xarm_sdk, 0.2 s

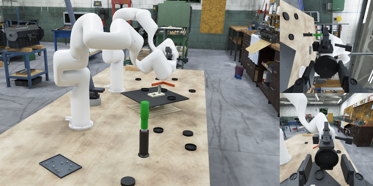R 470 9 291, 0 100 0, 100 0 0, 64. L 470 50 292, 1 -100 0, -1 0 100, 51. Camera 630 -1581 596, -19 94 -29, 98 21 2
right.set_servo_cartesian([469.6, 9.5, 291.0, -98.4, -89.9, 8.6])
right.set_gripper_position(609)
left.set_servo_cartesian([469.9, 49.9, 291.9, 90.2, -0.3, 0.3])
left.set_gripper_position(487)

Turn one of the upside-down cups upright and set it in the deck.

right.set_servo_cartesian([469.8, 11.5, 291.0, -151.6, -89.9, 61.6])
left.set_servo_cartesian([469.9, 50.0, 291.9, 90.2, -0.3, 0.3])
left.set_gripper_position(397)
